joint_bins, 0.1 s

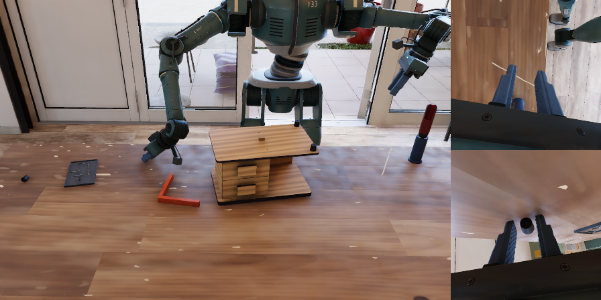R joints 68 47 -109 60 -115 85 -35, 422 -527 16, -33 -60 -73, 87 -49 0, 27. L joints 80 75 -73 107 -70 89 -67, 399 303 277, -6 -37 -93, -99 17 0, 26. Torso joints 426. Base. Camera 1563 -218 753, -85 -2 -53, -3 100 0

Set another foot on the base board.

128 128 128 128 128 128 128 1 128 128 128 128 128 128 128 61 128 128 128 128
